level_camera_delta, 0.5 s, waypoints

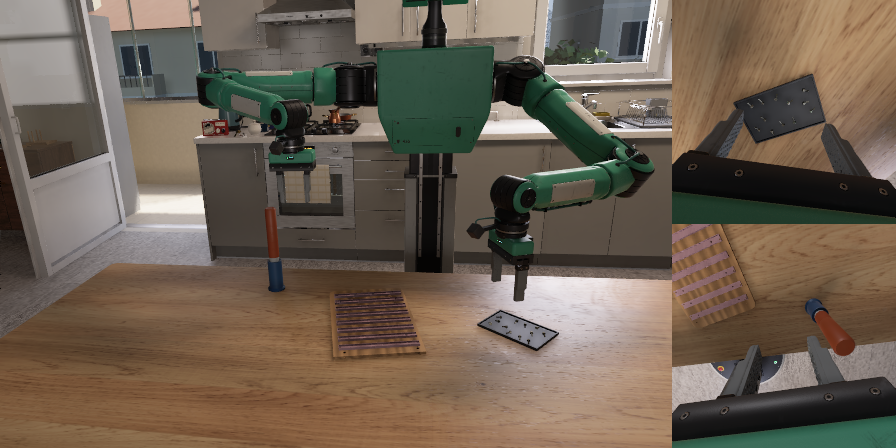R -118 334 1221, 1 100 -1, -99 1 13, 52. L 358 489 986, 1 100 0, -17 0 99, 90. Base. Camera 606, -1 32 95, 100 4 0

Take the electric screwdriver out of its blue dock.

R425504535501481501500 L500499500 B500500500
